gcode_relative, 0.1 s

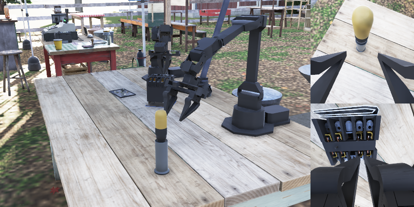R 256 64 173, 8 10 -99, -78 62 0, 8. L 477 628 170, 50 17 -85, 34 -94 1, 61. Camera 897 1484 525, -36 -88 -31, -92 39 -2

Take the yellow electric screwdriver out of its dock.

T1 G91 G1 X0.0 Y0.0 Z0.0 A0.0 B0.0 C0.0 S7.4
T2 G91 G1 X6.4 Y2.5 Z-3.1 A0.0 B0.0 C0.0 S61.2
